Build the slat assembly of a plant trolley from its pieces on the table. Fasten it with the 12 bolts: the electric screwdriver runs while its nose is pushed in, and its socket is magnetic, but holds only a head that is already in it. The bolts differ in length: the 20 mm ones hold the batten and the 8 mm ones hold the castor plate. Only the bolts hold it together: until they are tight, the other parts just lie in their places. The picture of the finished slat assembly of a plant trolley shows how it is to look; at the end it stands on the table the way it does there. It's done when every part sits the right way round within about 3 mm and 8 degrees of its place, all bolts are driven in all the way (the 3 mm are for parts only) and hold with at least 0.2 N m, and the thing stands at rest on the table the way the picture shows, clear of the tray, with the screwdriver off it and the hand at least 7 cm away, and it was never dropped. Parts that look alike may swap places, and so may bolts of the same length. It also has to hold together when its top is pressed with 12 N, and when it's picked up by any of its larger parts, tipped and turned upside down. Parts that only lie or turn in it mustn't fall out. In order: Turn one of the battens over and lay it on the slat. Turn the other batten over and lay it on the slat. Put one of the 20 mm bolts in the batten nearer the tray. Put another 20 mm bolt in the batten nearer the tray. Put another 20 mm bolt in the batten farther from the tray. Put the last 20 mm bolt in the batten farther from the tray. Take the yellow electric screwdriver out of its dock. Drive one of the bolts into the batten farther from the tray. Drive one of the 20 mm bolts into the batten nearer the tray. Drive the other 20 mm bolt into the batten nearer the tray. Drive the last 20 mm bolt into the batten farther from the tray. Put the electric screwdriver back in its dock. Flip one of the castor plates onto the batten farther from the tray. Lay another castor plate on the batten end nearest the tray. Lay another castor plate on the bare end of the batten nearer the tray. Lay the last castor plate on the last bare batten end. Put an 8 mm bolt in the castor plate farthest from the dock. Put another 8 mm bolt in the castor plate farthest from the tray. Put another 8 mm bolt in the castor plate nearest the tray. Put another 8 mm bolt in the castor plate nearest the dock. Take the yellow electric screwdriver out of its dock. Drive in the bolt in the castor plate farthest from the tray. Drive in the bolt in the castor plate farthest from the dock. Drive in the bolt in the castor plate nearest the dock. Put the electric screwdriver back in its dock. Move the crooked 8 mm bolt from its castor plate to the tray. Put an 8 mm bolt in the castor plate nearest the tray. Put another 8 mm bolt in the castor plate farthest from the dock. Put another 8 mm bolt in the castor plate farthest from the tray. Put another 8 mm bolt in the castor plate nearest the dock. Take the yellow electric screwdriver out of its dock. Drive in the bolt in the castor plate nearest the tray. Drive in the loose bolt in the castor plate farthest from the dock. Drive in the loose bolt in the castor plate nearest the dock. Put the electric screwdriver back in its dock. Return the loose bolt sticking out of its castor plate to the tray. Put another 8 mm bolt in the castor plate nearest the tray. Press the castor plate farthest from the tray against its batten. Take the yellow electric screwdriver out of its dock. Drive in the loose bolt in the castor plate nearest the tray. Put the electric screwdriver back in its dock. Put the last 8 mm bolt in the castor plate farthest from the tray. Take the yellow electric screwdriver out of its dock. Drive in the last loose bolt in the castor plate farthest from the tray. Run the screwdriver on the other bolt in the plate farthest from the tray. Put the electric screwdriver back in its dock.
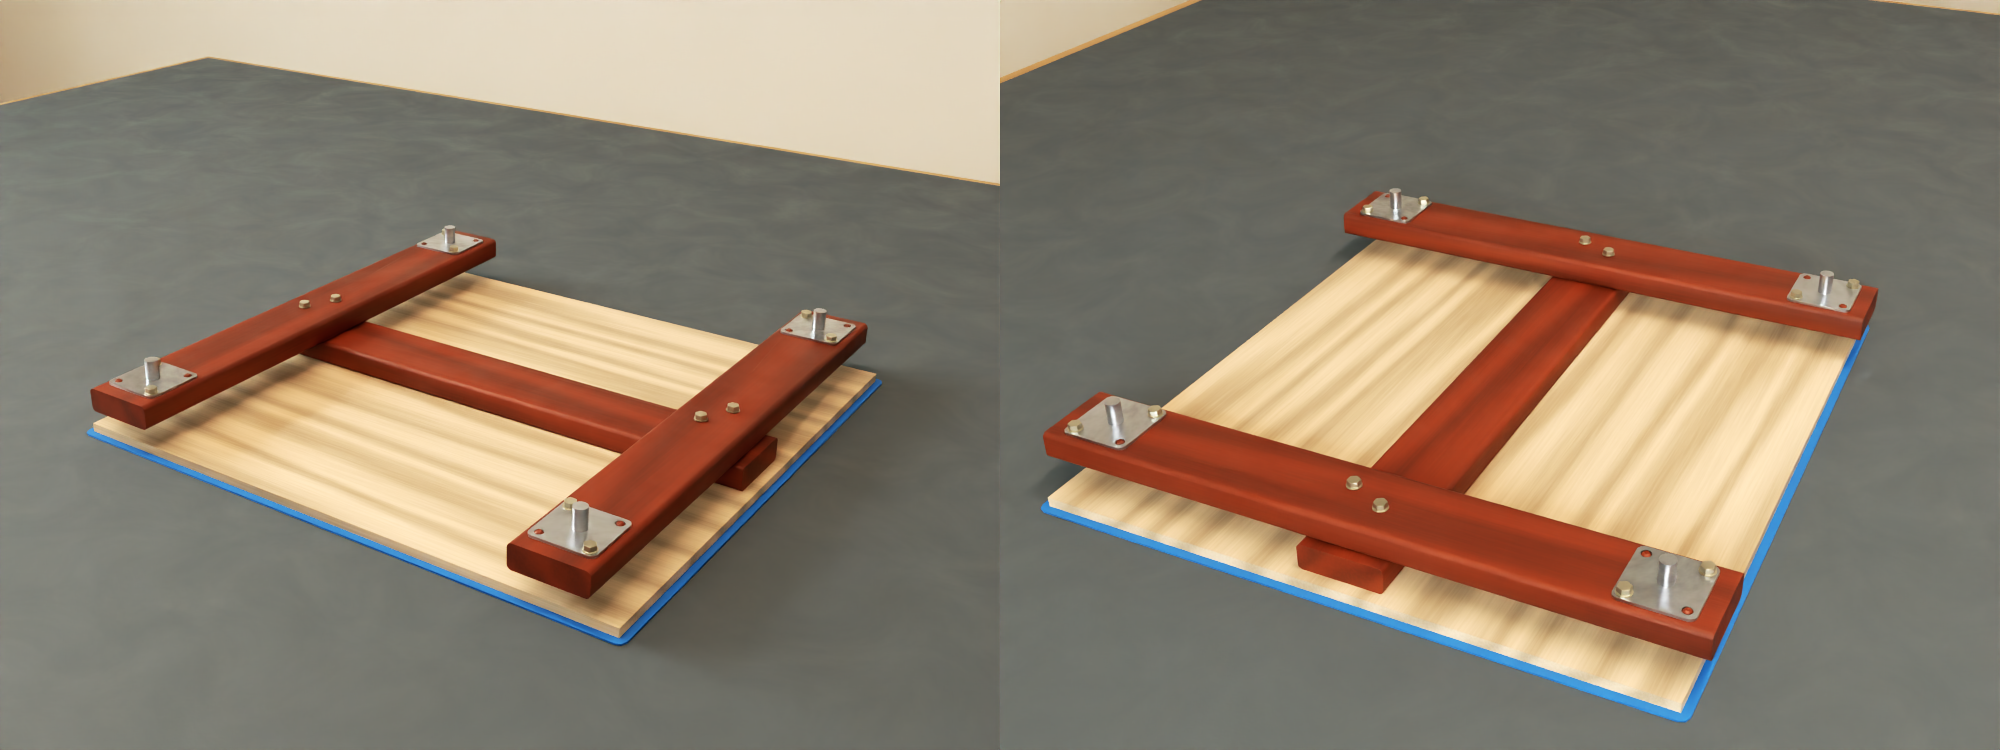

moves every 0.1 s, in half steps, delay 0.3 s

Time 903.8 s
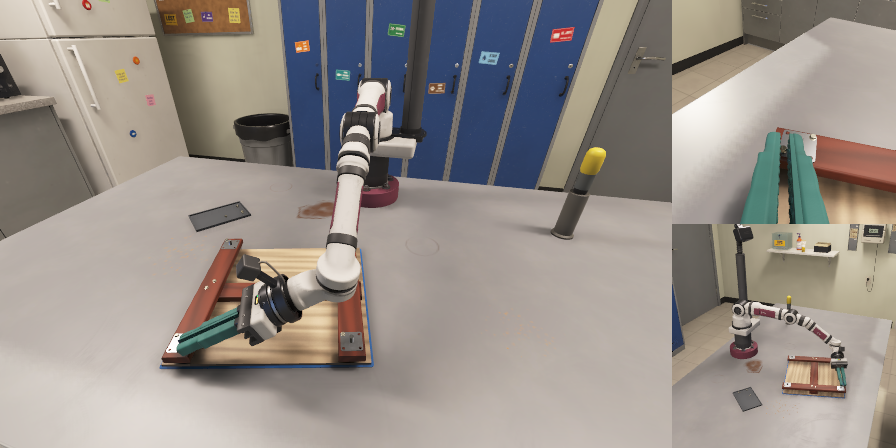C531 R441598326409539485484501599006

R500500500
hold
hold
R500496500
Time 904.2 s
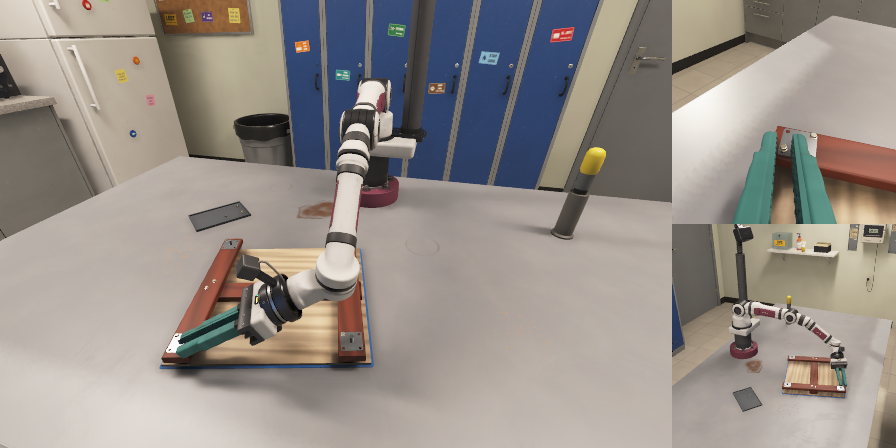C531 R441598326410540484483501599012

R500492500
R504490500
R512488501500502504504
R522488504501502508500
R532490506499500512500
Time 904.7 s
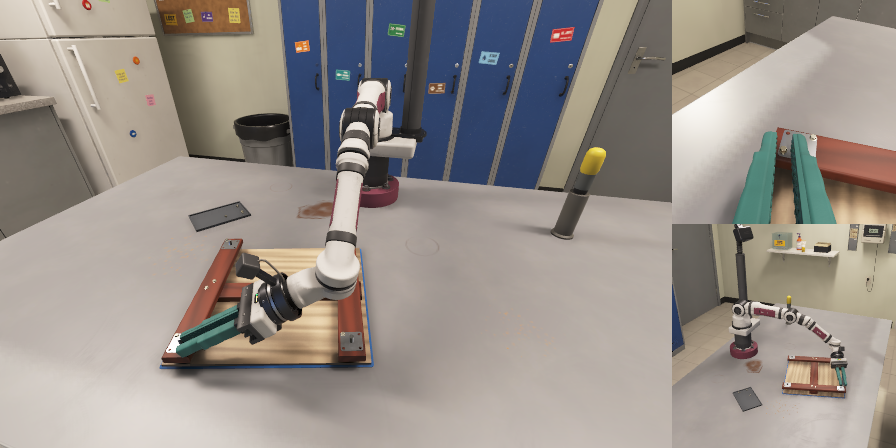C531 R441597326410540484483501599012

R539492507497500512500
R538492505497500512500
R532494504499500510500
R520498503501502508503
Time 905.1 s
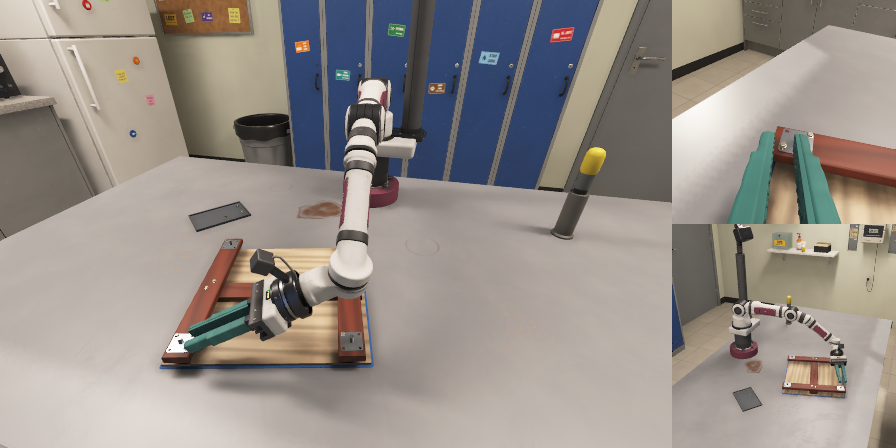C531 R447595326407534484484501599016

R510500501500502504500
R506500502
R504500502500500502494
hold
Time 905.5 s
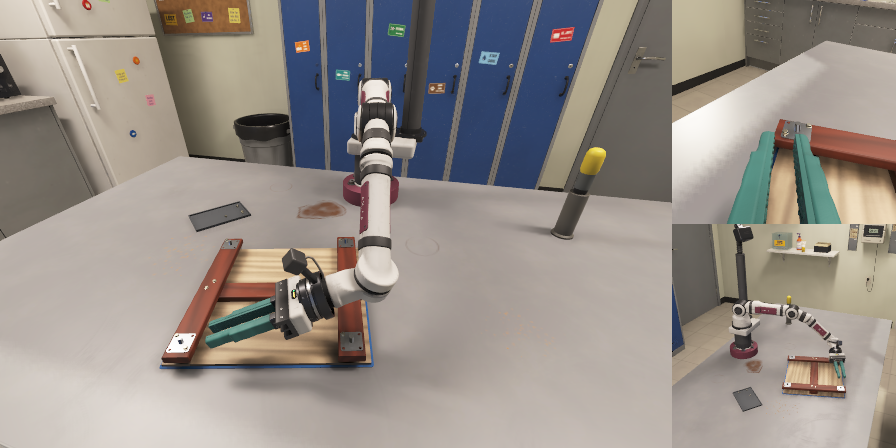C531 R452594327405528484484500599019

hold
hold
hold
hold
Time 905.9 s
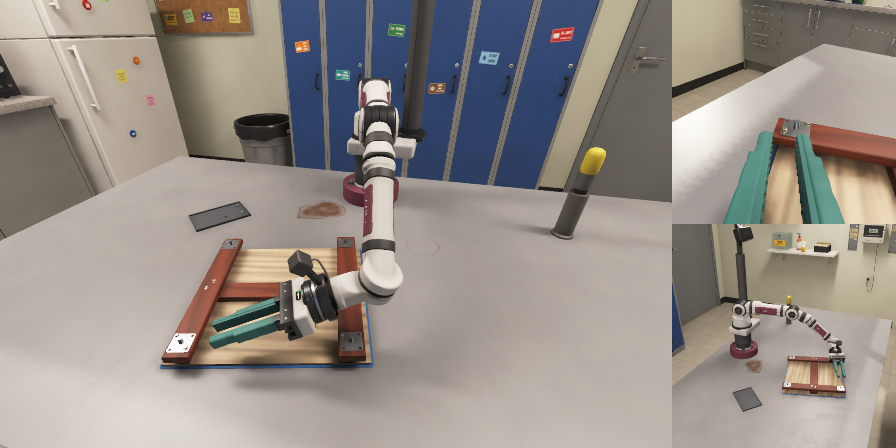C531 R453594327405527484484500599013

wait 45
R498498504498502498504
R495496510494504494500
R489492521487510489500
R486490535481516485497
R483486547475524480500
R480486560466532476500
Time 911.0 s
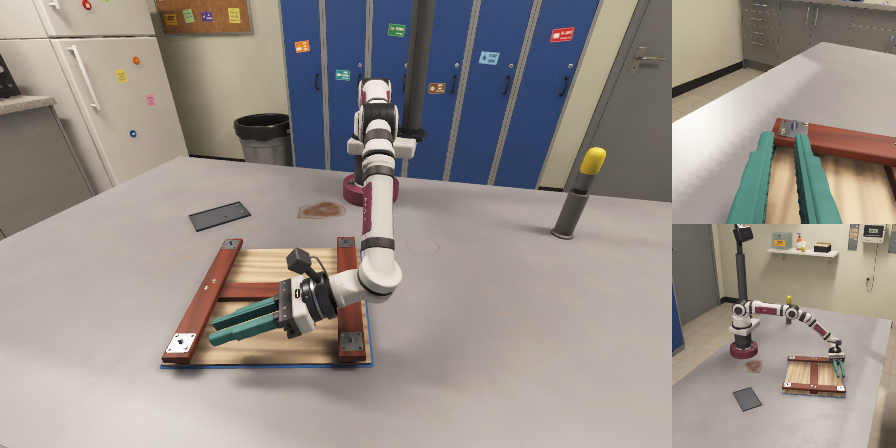C531 R452593329405529485486504599017

R479484570460538475500
R475484576458542475500
R477486576456546477500
R479488574456548479500
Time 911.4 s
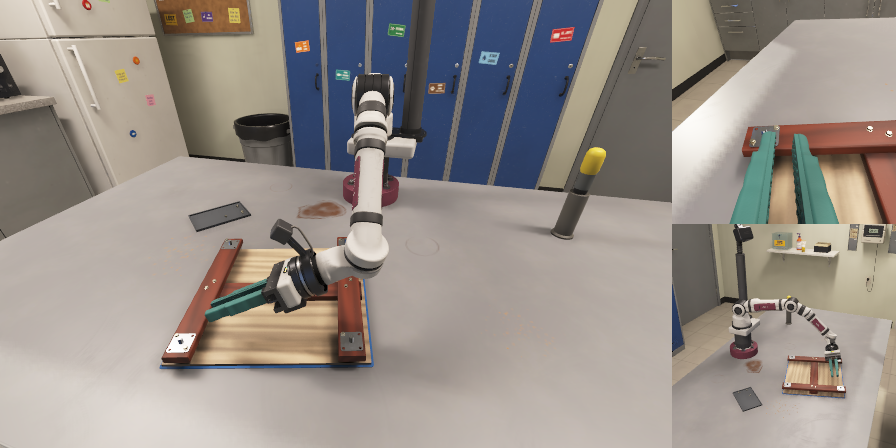C531 R449590339409541495506526596014

R481490569459548481500
R481492567459550483500
R480494565459552487500
R480494563459554489500
